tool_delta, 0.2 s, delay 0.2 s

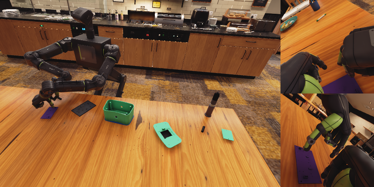R -611 706 804, -22 91 -36, -48 -42 -77, 0, tips 21 44 80, 18 47 124, 6 44 75, -10 40 67, -22 39 60. L -609 683 746, 0 99 17, 100 0 0, 52, tips 15 -1 124, 15 -92 125, 6 -43 74, -10 -40 66, -21 -39 60. Base. Camera 748, 3 59 80, 100 -5 0

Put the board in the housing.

R500500500500500500500t500500500i500500500m500500500r500500500l500500501 L498498515500501504501t500500500i501500500m500500500r500500500l500500500 B500500500
